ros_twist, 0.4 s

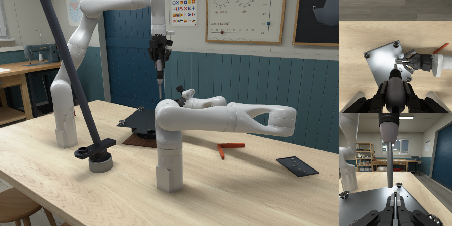R 431 -22 186, 0 100 -9, 100 0 0, 2. L 421 1 389, 0 0 -100, 0 -100 0, 31. Camera -679 -907 599, 75 58 -31, 61 -79 -2

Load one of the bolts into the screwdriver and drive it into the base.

right_twist: {linear: {x: 0.000, y: 0.000, z: 0.000}, angular: {x: 0.00, y: 0.00, z: 0.00}}
right_gripper: {position: 0.001}
left_twist: {linear: {x: 0.011, y: 0.000, z: -0.009}, angular: {x: 0.00, y: 0.00, z: 0.00}}
left_gripper: {position: 0.021}
